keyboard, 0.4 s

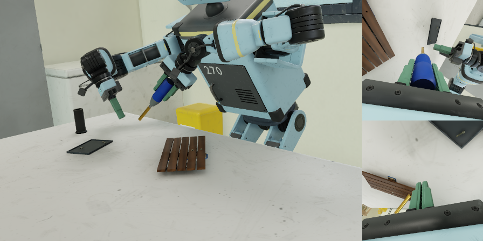R -240 339 1497, 38 90 -22, -30 35 89, 2. L -83 256 1409, -62 69 38, -59 -73 36, 36. Base. Camera 453, -2 24 97, 100 8 0

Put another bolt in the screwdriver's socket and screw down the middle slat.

R> d28 f16 s14 i12 e31 l14 x2 L> x36
